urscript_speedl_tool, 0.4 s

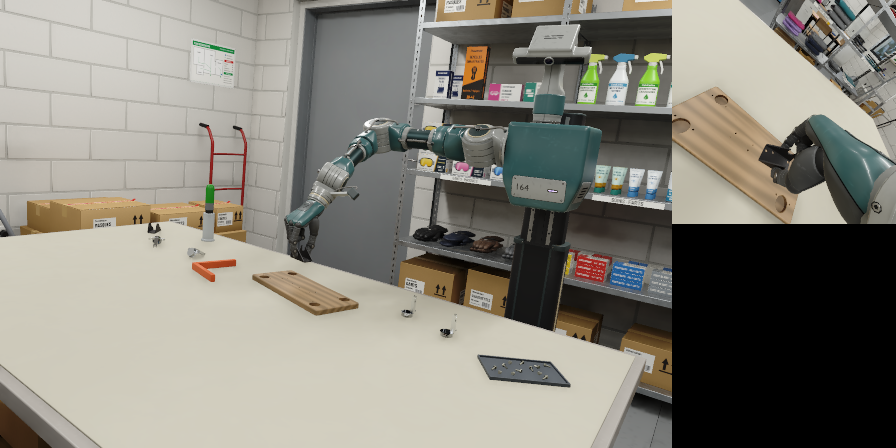R -63 321 1333, -1 100 1, -71 0 -70, 15, tips 15 26 124, 15 67 125, 6 45 63, -10 43 56, -22 42 51. Base. Camera 420, 2 18 98, 100 -9 0

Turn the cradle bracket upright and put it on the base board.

speedl(in_tool([-0.048, 0.023, 0.093, 0.00, 0.00, 0.25]), a=5)
rq_move(255)
set_thumb([0.000, 0.000, 0.000])
set_index([0.000, 0.000, 0.000])
set_middle([0.000, 0.000, 0.000])
set_ring([0.000, 0.000, 0.000])
set_little([0.000, 0.000, 0.000])
set_base([0.000, 0.000, 0.000])
